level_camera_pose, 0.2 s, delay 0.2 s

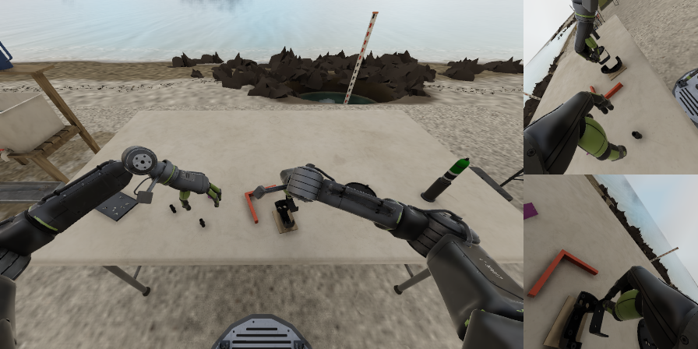R 91 482 388, 14 99 10, -13 -9 99, 0, tips 16 40 124, 17 52 125, 6 45 63, -10 43 56, -22 42 51. L -189 486 349, 0 100 0, -97 0 -24, 72, tips 15 -3 125, 24 -90 126, 6 -90 125, -10 -40 66, -21 -39 59. Base. Head 0 45. Camera 583, 0 71 71, 100 0 0
R523620347514599510487491599000t500500500i500500500m500500500r500500500l500500500 L453622337500600500403500476072t500500500i500500500m500500500r500500500l500500500 B500500500 E500500

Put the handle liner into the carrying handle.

R518622342522597513485491598000t501510496i501490496m500500501 Li500499500
